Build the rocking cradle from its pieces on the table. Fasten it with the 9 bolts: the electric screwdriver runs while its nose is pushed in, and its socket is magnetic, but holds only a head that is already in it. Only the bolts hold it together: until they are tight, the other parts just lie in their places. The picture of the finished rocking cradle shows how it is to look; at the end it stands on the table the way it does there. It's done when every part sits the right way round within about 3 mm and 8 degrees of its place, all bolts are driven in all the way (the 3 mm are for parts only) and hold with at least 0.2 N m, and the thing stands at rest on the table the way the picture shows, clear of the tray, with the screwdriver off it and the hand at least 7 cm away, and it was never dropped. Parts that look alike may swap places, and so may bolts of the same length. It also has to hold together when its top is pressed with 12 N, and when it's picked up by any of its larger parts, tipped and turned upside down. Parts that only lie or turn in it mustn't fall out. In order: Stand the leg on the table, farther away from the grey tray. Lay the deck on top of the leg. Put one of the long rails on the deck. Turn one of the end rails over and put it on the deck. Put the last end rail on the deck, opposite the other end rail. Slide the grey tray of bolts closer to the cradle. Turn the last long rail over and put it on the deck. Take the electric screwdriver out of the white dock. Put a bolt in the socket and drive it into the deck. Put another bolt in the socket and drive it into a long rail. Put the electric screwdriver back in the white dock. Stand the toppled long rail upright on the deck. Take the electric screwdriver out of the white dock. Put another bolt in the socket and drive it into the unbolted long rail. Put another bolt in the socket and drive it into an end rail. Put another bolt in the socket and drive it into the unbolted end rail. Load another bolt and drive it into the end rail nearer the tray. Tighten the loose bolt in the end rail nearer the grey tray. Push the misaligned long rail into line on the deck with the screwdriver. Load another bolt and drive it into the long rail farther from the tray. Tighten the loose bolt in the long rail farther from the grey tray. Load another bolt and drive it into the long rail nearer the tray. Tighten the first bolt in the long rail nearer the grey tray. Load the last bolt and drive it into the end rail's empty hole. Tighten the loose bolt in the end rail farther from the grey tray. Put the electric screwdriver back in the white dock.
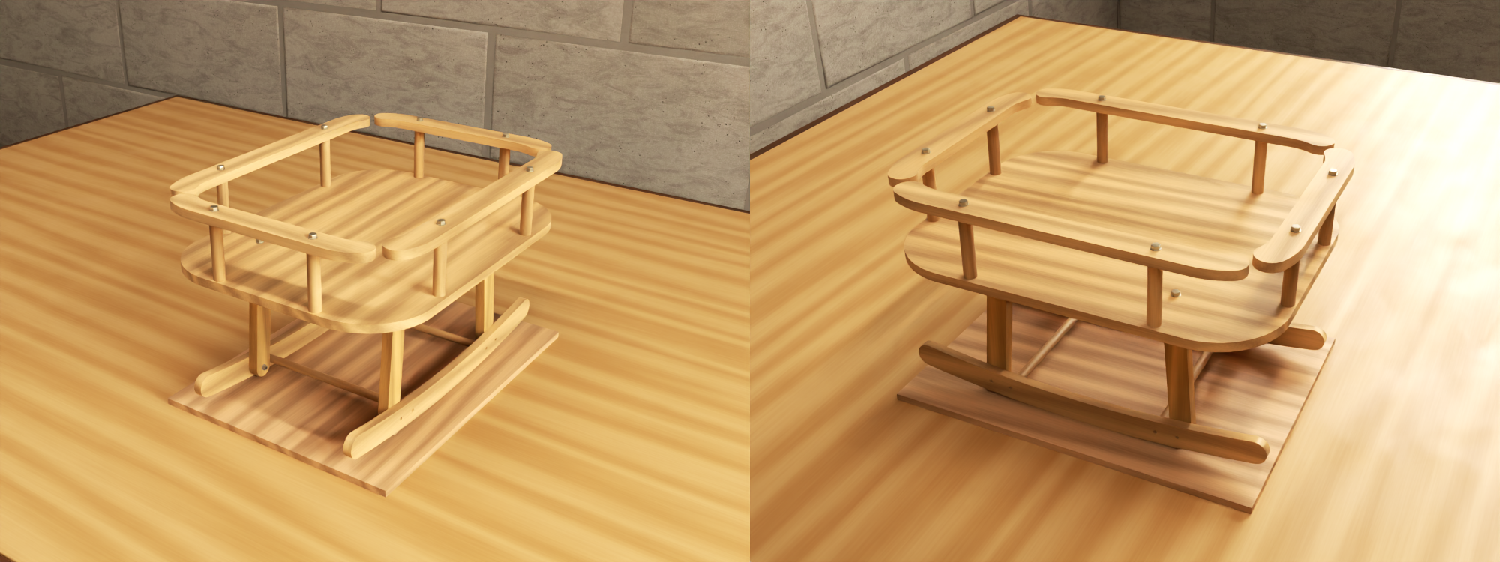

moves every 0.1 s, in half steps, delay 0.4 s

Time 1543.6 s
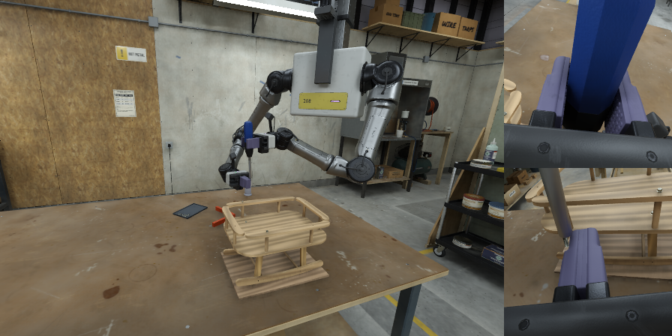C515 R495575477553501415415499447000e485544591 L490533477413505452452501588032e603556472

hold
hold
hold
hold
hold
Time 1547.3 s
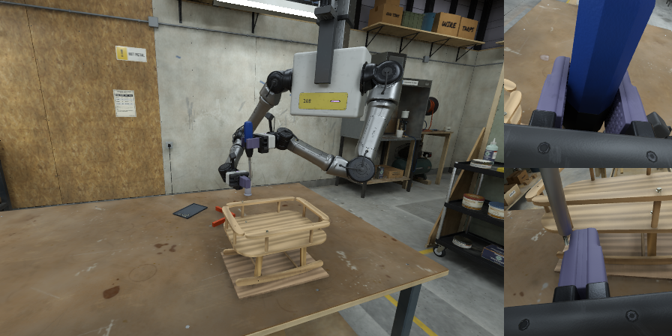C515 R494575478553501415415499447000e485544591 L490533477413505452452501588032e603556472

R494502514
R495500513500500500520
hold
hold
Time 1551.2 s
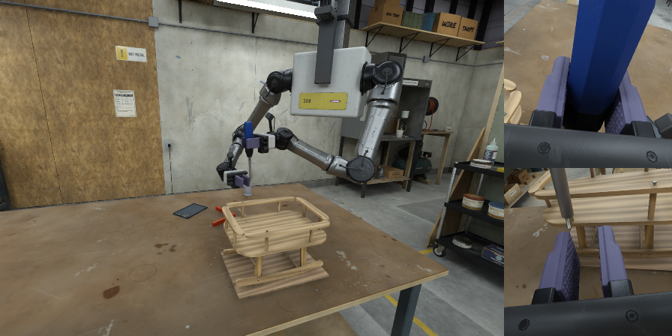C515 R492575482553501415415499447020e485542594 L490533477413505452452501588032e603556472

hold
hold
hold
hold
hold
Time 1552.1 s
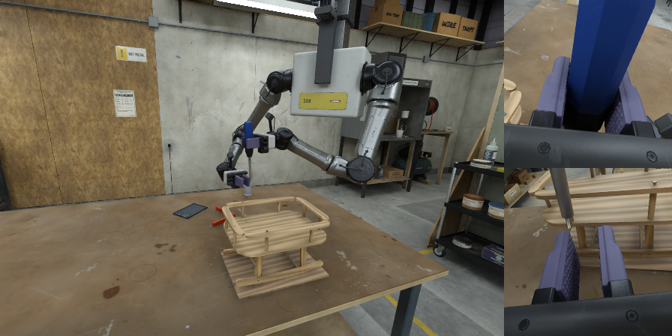C515 R492575482553501415415499447020e485542594 L490533477413505452452501588032e603556472

hold
hold
hold
hold
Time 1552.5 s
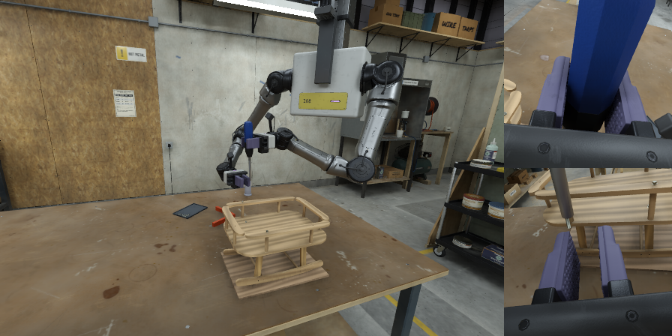C515 R492575482553501415415499447020e485542594 L490533477413505452452501588032e603556472

hold
hold
hold
hold
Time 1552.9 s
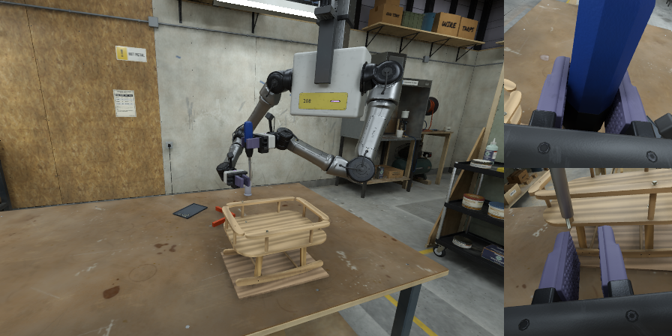C515 R492575482553501415415499447020e485542594 L490533477413505452452501588032e603556472

hold
hold
hold
hold
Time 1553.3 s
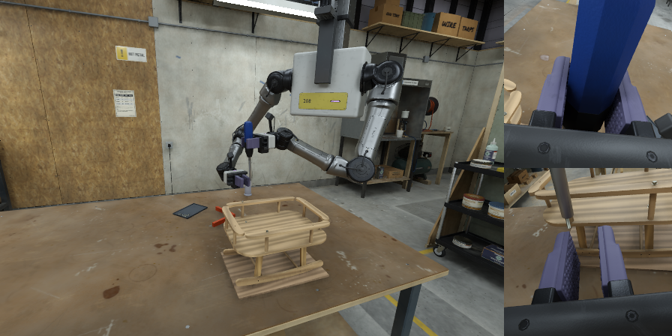C515 R492575482553501415415499447020e485542594 L490533477413505452452501588032e603556472

hold
hold
L499498499499500501500
L500498497497500506500
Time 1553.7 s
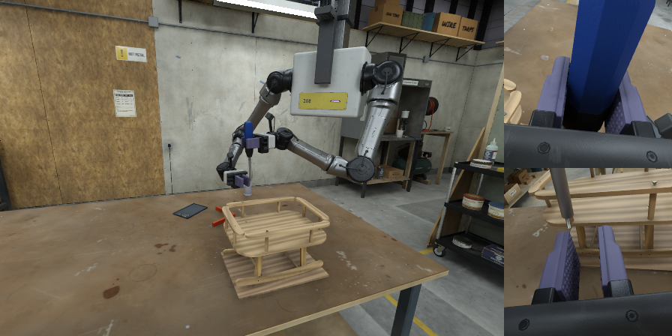C515 R492575482553501415415499447020e485542594 L490533477413505452452501588032e603556472

L501498499495500507500
L500500500495500507500
hold
hold
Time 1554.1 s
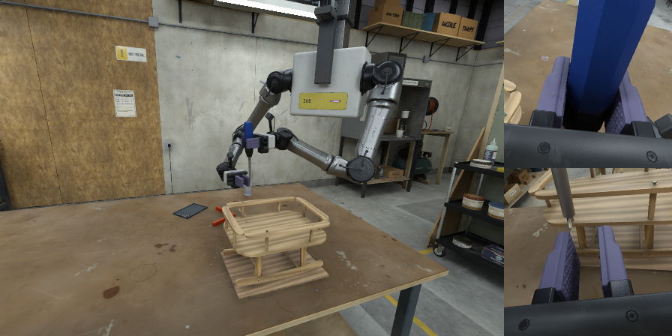C515 R492575482553501415415499447020e485542594 L490533477413504452452501587032e603556472

hold
hold
hold
hold
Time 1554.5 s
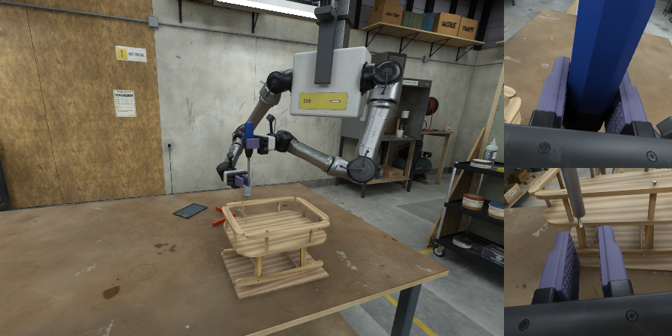C515 R492575482553501415415499447020e485542594 L490533477413500451451501587032e604557472

hold
hold
hold
hold
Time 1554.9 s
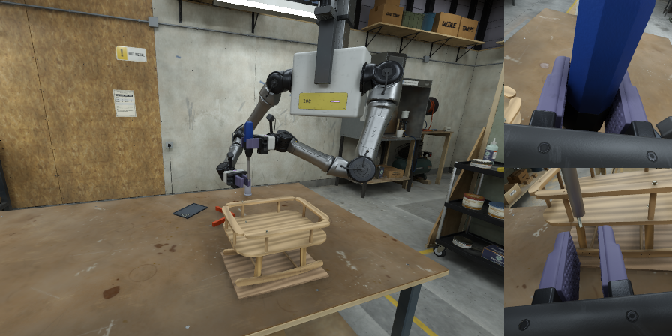C515 R492575482553501415415499447020e485542594 L490533477413500451451501587032e604557472

hold
hold
hold
hold
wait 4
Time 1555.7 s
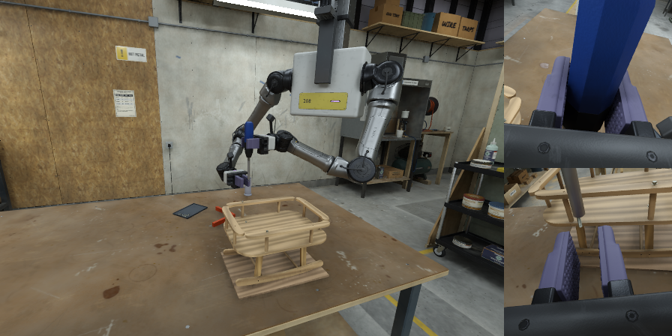C515 R492575482553501415415499447020e485542594 L490533477413500451451501587032e604557472

hold
hold
R504498496
R507498493
R510498491
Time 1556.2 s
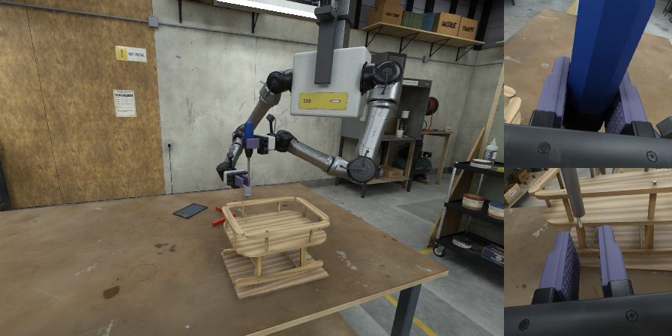C515 R492575482553501415415499447020e485542594 L490533477413500451451501587032e604557472

R509500489
R510500488
R510500488
R510500488
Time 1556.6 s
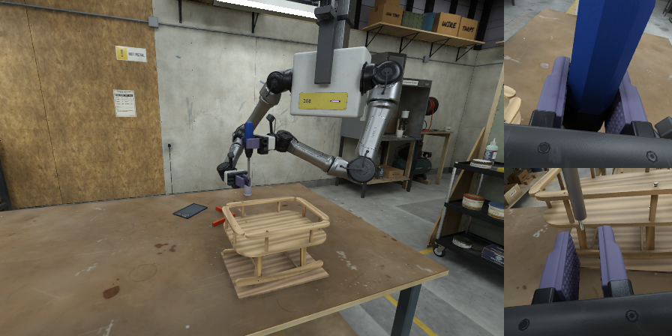C515 R493575482553501415415499447020e485543594 L490533477413500451451501587032e604557472

R508500488
hold
hold
hold
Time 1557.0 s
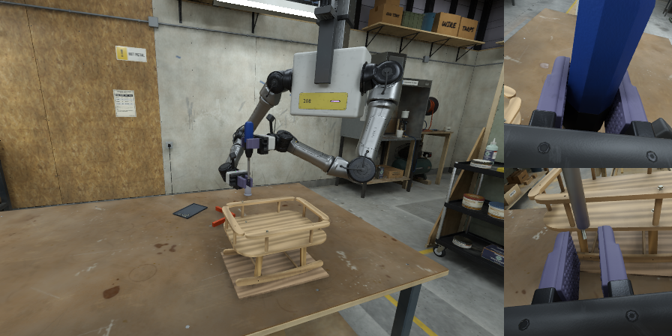C515 R495575479553501415415499447020e485544592 L490533477413500451451501587032e604557472

hold
hold
hold
hold
hold
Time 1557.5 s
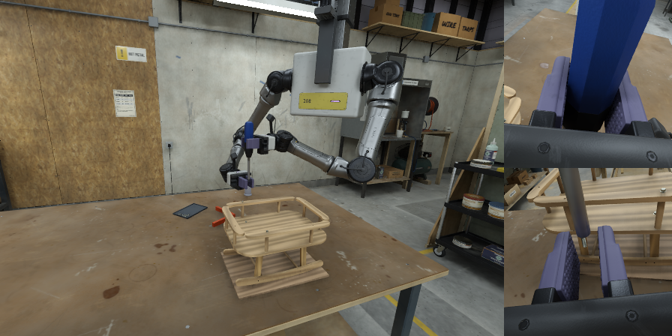C515 R496575478553501415415499447020e486544591 L490533477413500451451501587032e604557472

hold
hold
hold
hold
hold
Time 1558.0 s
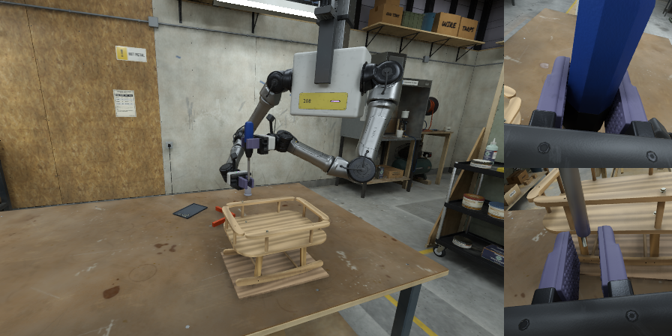C515 R496575478553501415415499447020e486544591 L490533477413500451451501587032e604557472

hold
hold
hold
hold
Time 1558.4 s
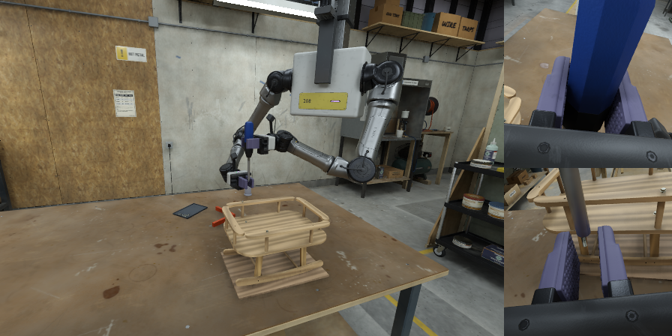C515 R496575478553501415415499447020e486544591 L490533477413500451451501587032e604557472

hold
hold
hold
hold
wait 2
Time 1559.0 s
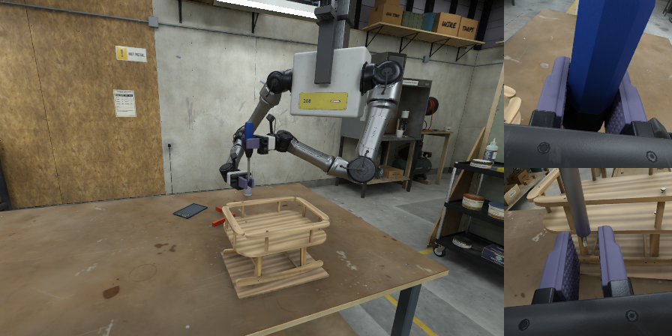C515 R496575478553501415415499447020e486544591 L490533477413500451451501587032e604557472

hold
hold
hold
hold
hold
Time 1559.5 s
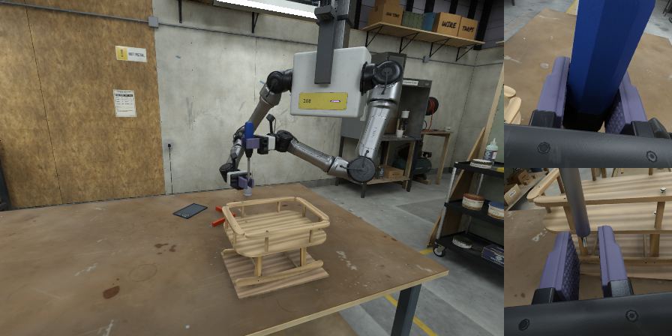C515 R496575478553501415415499447020e486544591 L490533477413500451451501587032e604557472

hold
hold
hold
hold
